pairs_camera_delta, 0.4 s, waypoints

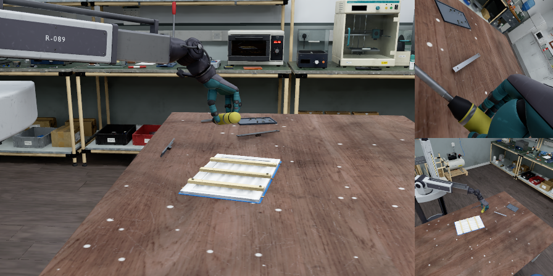R 54 -64 1396, 12 99 6, 83 -13 54, 28, tips 15 21 122, 21 64 123, 4 64 122, -13 63 120, -27 60 108. Base. Camera 1165, 0 -97 -26

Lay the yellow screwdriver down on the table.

position x=-31 y=+22 z=+73 rotation rx=+10.0 ry=+3.4 rz=+6.6 grip=-15 thumb thumb_x=+0 thumb_y=+27 thumb_z=-8 index index_x=+0 index_y=-12 index_z=-3 middle middle_x=+0 middle_y=-10 middle_z=-4 ring ring_x=+0 ring_y=-3 ring_z=-1 little little_x=+0 little_y=+0 little_z=+0 | base forward=+0 left=+0 turn_left=+0.0
